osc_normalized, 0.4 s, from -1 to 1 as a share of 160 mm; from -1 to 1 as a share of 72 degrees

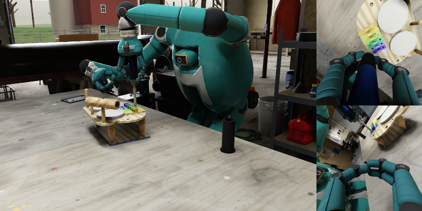R 475 -149 128, -8 95 -30, 66 -18 -73, 0, tips 0 -6 128, 12 4 130, -12 4 130. L 535 127 204, -5 1 -100, 69 -72 -5, 17, tips 0 18 145, 12 -18 146, -12 -15 147. Base. Camera 1105 1008 383, -59 -76 -26, -79 62 -3

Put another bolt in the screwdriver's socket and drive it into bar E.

[-0.016, 0.106, -0.028, 0.000, 0.000, 0.000, 1.00, 0.000, 0.000, 0.000, 0.000, 0.000, 0.000, 0.000, 0.000, 0.000, -0.002, -0.001, -0.006, 0.000, 0.000, 0.000, 0.97, 0.000, 0.000, 0.000, 0.000, 0.000, 0.000, 0.000, 0.000, 0.000, 0.000, 0.000, 0.000]
